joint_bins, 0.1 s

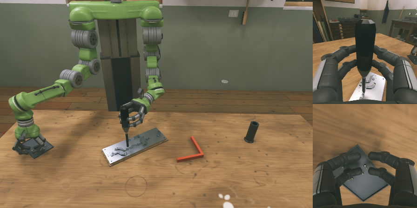R joints 32 1 73 28 34 -110 88, 530 -483 16, 16 -12 -98, 9 -99 14, 12, tips 18 -14 131, 18 14 131, -18 14 131, -18 -14 131. L joints -9 -30 71 67 73 -50 47, 610 -35 193, 70 -70 -11, -71 -71 0, 27, tips 18 21 146, 18 -22 146, -18 -22 145, -18 21 146. Torso joints 591. Base. Camera 1292 -64 717, -81 20 -55, 23 97 1

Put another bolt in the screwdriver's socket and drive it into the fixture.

128 128 127 128 127 129 128 22 128 128 128 128 128 128 128 128 128 128 128 128 128 129 127 128 128 128 127 24 128 128 128 128 128 128 128 128 128 128 128 128 128 128 128 128
